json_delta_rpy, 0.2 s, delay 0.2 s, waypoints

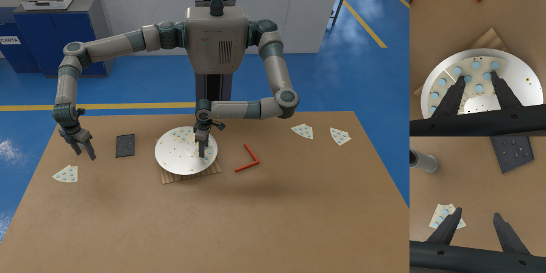R 558 -618 118, 0 0 -100, 40 92 -1, 70. L 509 -76 75, 0 -1 -100, 96 -29 1, 57. Base. Camera 1363 -89 1109, -67 1 -74, 2 100 0

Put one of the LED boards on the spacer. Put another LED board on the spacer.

{"right": {"position": {"x": 1.1, "y": 0.6, "z": 0.4}}, "left": {"position": {"x": 0.0, "y": 0.0, "z": -6.0}, "grip": 0.41}}
